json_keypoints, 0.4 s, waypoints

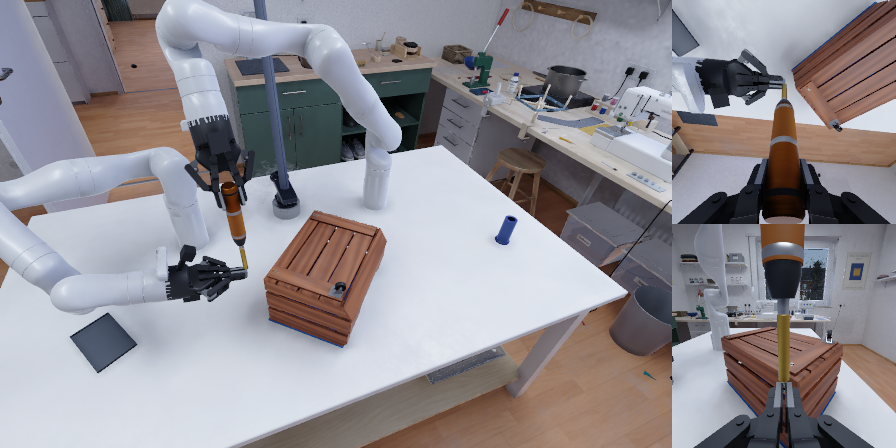R 421 -221 183, 0 99 -15, 100 0 0, 2. L 420 -198 401, 48 7 -87, -14 99 0, 31. Camera 1016 -216 807, -71 29 -64, 36 93 3
{"right": {"points": [420.6, -340.1, 201.6, 409.9, -221.5, 183.1, 432.1, -221.5, 183.2]}, "left": {"points": [362.2, -206.0, 505.8, 416.3, -173.0, 400.8, 423.3, -223.1, 400.8]}}

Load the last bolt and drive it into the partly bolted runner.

{"right": {"points": [420.6, -340.2, 202.3, 409.7, -221.5, 184.3, 432.1, -221.5, 184.4]}, "left": {"points": [360.5, -207.8, 499.0, 416.4, -189.3, 394.0, 419.2, -210.2, 393.9]}}
